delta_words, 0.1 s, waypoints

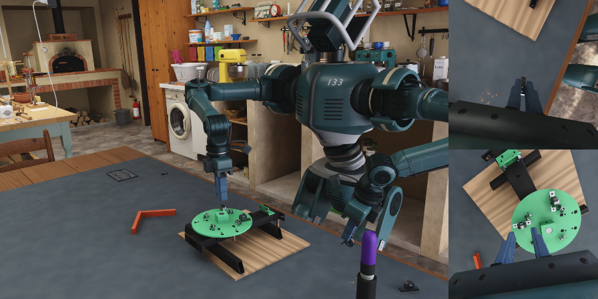R -29 439 1046, 2 100 -2, 30 -2 -95, 30. L 300 499 886, -23 94 27, 66 -5 75, 10. Base. Camera 584, -1 28 96, 100 5 0

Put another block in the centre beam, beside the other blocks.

R right 2 up 13 tipnear 2 ccw 2 tipright 2 close 1 L left 9 up 17 away 2 tipaway 4 ccw 8 tipright 1 close 10 B500500500
